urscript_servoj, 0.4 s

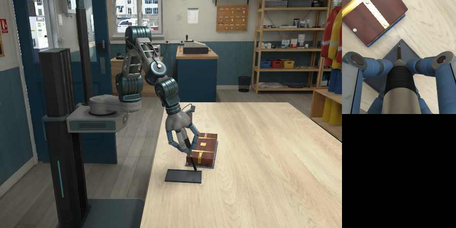R joints 23 39 24 113 -17 32 45, 481 -376 881, 30 -2 -95, -10 -99 -1, 23, tips 0 -26 155, 28 0 156, 0 16 156, -15 0 156. Torso joints 578. Base. Camera 431 -1495 1374, -1 95 -30, 100 1 -1
servoj([0.3950, 0.6806, 0.4267, 1.9671, -0.2973, 0.5598, 0.7802])
rq_move(218)
set_thumb([0.000, -0.026, 0.155])
set_index([0.028, 0.000, 0.156])
set_middle([0.000, 0.016, 0.156])
set_ring([-0.015, 0.000, 0.156])
set_torso([0.578])
set_base([0.000, 0.000, 0.0000])

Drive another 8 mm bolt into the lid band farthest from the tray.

servoj([0.6946, 0.8767, 0.6536, 2.2060, -0.8232, 0.2552, 0.2029])
rq_move(242)
set_thumb([-0.001, 0.001, 0.140])
set_index([-0.013, -0.008, 0.128])
set_middle([-0.005, -0.014, 0.136])
set_ring([0.021, -0.010, 0.129])
set_base([0.000, 0.000, 0.0003])
